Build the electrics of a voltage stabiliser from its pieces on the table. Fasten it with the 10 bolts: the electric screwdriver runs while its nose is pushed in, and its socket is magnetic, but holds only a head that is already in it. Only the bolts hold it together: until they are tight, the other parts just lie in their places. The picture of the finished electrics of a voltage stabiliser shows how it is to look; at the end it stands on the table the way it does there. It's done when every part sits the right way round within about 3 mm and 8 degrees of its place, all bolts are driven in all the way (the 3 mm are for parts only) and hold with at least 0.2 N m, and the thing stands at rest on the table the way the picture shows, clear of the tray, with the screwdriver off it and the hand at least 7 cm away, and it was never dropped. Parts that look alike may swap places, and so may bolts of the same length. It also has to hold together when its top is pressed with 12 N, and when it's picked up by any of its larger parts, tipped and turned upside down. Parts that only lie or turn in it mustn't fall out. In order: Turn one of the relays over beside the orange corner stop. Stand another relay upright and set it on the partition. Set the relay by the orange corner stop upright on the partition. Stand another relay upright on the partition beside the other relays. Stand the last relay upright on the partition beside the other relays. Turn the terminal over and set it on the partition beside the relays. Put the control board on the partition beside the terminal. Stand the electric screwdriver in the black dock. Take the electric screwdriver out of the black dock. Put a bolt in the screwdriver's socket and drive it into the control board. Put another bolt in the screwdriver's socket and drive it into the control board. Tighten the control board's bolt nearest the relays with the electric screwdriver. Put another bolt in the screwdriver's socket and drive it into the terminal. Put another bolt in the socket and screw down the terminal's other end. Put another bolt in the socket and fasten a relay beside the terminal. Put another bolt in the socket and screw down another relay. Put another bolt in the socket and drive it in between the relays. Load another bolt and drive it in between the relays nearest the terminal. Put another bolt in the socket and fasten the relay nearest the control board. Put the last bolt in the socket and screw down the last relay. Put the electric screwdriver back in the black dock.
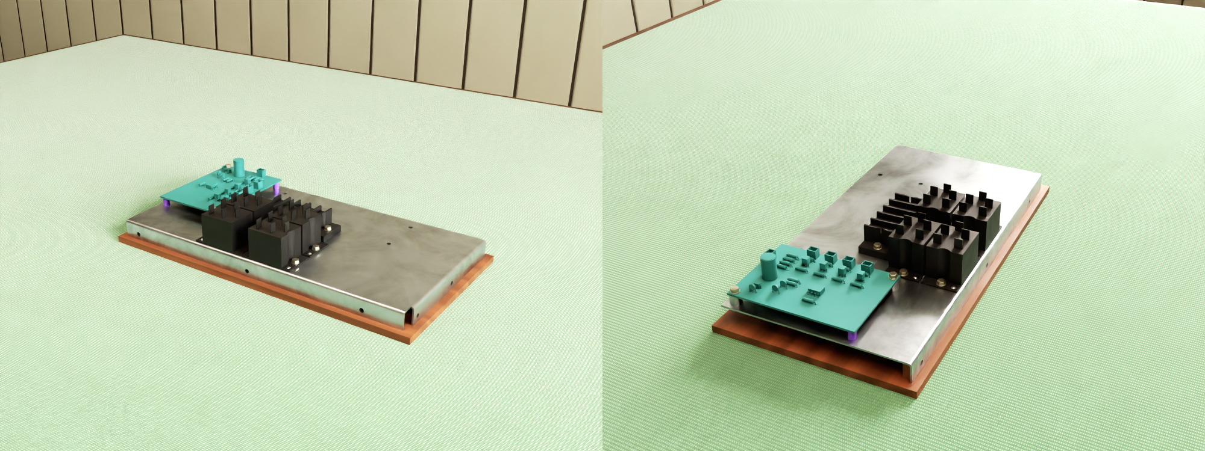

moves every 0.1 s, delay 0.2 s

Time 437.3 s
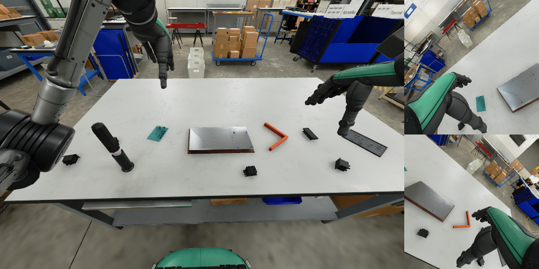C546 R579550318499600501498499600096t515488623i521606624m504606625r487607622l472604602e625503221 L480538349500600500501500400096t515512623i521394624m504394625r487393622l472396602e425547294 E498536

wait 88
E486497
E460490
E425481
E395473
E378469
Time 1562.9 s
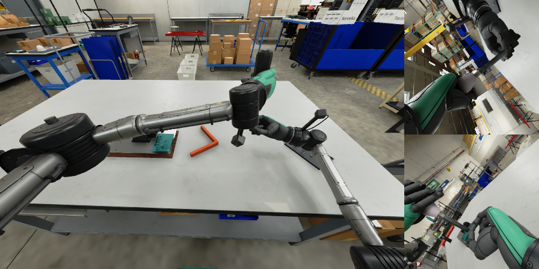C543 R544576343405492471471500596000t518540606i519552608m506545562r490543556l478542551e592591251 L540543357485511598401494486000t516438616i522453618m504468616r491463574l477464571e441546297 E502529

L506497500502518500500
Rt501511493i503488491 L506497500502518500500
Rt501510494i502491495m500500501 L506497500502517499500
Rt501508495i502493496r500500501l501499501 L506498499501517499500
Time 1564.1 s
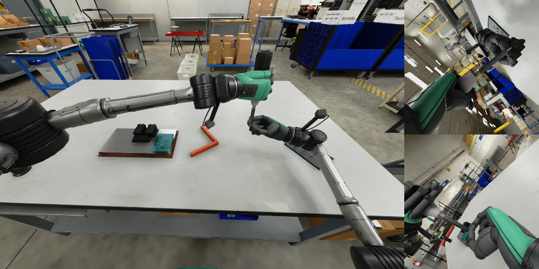C543 R545576343405492471471500596000t518541606i520550607m506544564r490542557l479541552e592591251 L548542356542506591410492542000t516438616i522453618m504468616r491463574l477464571e427537295 E502529

Rm500500503r500499503l500499503
Rm500500503r500499503
Rt500505497
hold
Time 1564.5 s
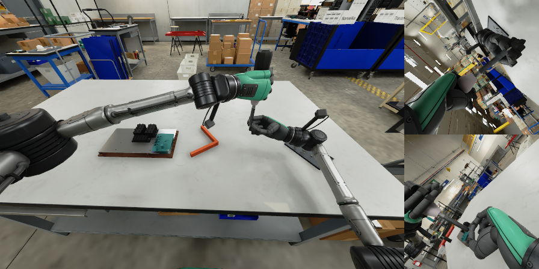C543 R545576343405492471471500596000t518541607i520550607m506544566r490542559l478541554e592591251 L548542356542506591410492542000t516438616i522453618m504468616r491463574l477464571e427542295 E502529

Rt500506497i500494497
Rt500507496i501494496r500500499
Rt500505497i501495497
Rt500504498i501496498
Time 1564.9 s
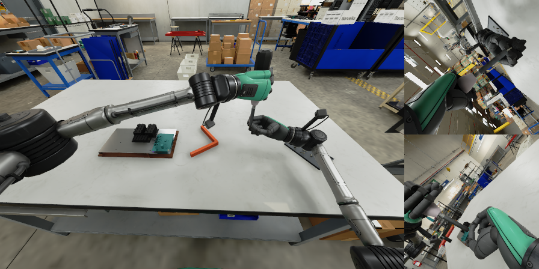C543 R545576343405492471471500596000t518541606i520550607m506544568r490541561l478540555e592591251 L548542356542506591410492542000t516438616i522453618m504468616r491463574l477464571e427543295 E502529

Rm500500501r500500501
Rl501500501
hold
Rm500500501r500500501
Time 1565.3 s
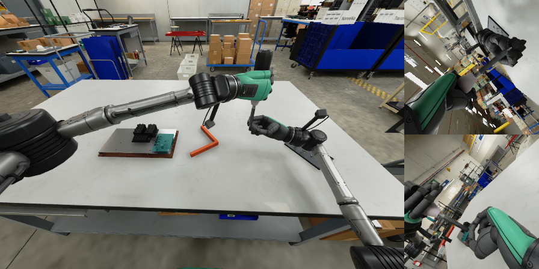C543 R545576343405492471471500596000t518541607i520550607m506544568r490541560l478540555e592591251 L548542356542506591410492542000t516438616i522453618m504468616r491463574l477464571e427543295 E502529

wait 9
Rt500503498i500498498
Rt500499499i500502500m500500502r500500502l500500502
Rt500495499i499508500r500499503
Rt500493501i499509501m500500502r500499503
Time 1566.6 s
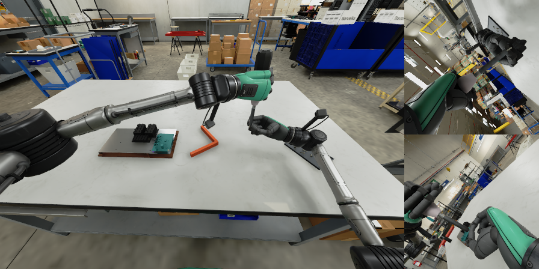C543 R545576343405492471471500596000t518541606i520550607m506544570r490541562l479540556e592591251 L548542356542506591410492542000t516438616i522453618m504468616r491463574l477464571e427542295 E502529

Ri499508501m500500503r500500502l500500502
Rt500497501i499504501m500500502 L500499500
Ri499501500m500500502r500500501
Rl500499501
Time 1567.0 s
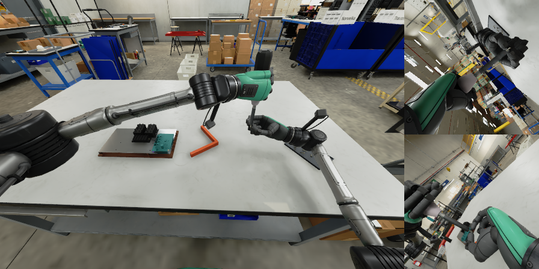C543 R544576343405492471471500596002t518535607i519560608m506544573r490540565l479540559e592591251 L548542356542505591410493542000t516438616i522453618m504468616r491463574l477464571e428543295 E502529

Rl500499500 L500498499499500501500
hold
hold
L499497499
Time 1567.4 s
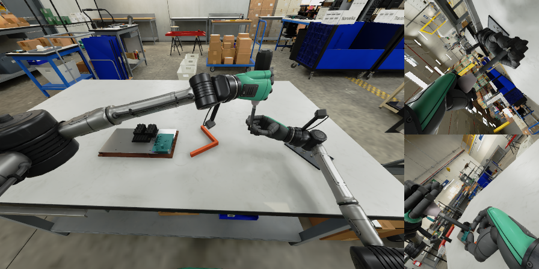C543 R544576343405492471471500596003t518534607i518560608m507544574r490540566l479539560e592591251 L548542356542506591410493542000t516438616i522453618m504468616r491463574l477464571e428543295 E502529

L499495499
L500493499
L500492499
L499491499
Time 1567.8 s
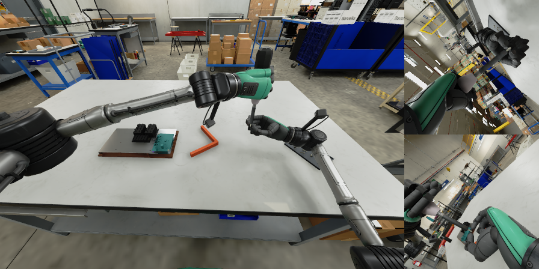C543 R544576343405492471471500596003t518534607i518560608m507544574r490540566l479539559e592591251 L548541356542506591410493542000t516438616i522453618m504468616r491463574l477464571e428542295 E502529

L498490499
L498489498
L499490498
hold
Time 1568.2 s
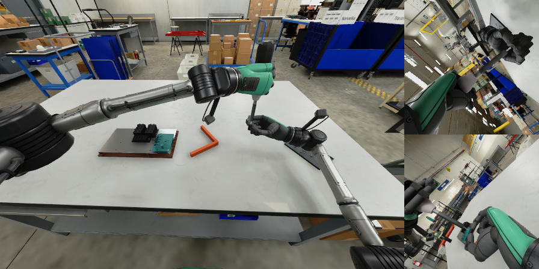C543 R544576343405492471471500596003t518534607i518560608m507544574r490540566l479539559e592591251 L547538356542506591410493542000t516438616i522453618m504468616r491463574l477464571e427539295 E502529

hold
hold
hold
hold
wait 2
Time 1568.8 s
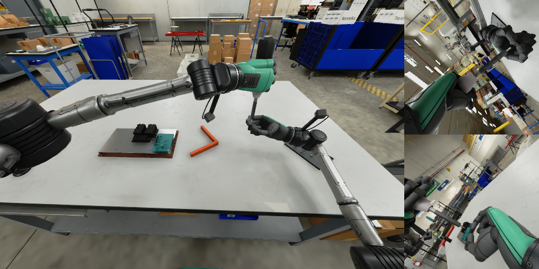C543 R544576343405492471471500596003t518534607i518560608m507544574r490540566l479539559e592591251 L547536356542506591410493542000t516438616i522453618m504468616r491463574l477464571e427538295 E502529

hold
hold
hold
hold
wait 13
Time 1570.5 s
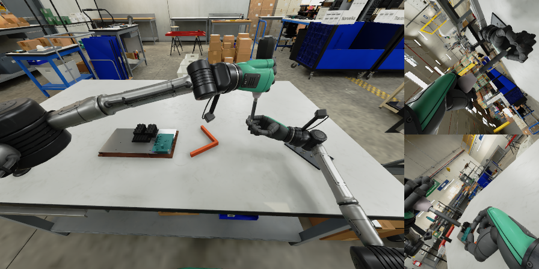C543 R544576343405492471471500596003t518534607i518560608m507544574r490540566l479539559e592591251 L547536356542506591410493542000t516438616i522453618m504468616r491463574l477464571e427538295 E502529

hold
hold
hold
hold
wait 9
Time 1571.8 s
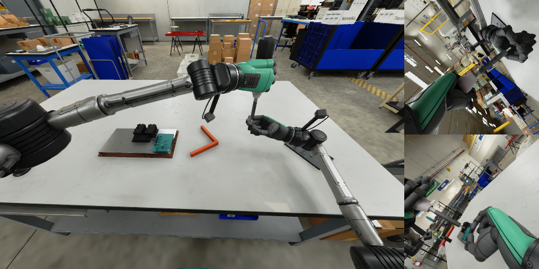C543 R544576343405492471471500596003t518534607i518560608m507544574r490540566l479539559e592591251 L547536356542506591410493542000t516438616i522453618m504468616r491463574l477464571e427538295 E502529

hold
hold
hold
hold
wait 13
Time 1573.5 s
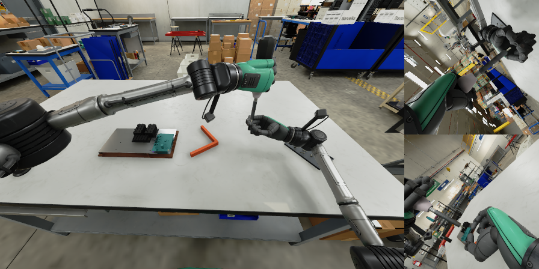C543 R544576343405492471471500596003t518534607i518560608m507544574r490540566l479539559e592591251 L547536356542506591410493542000t516438616i522453618m504468616r491463574l477464571e427538295 E502529

hold
hold
hold
hold
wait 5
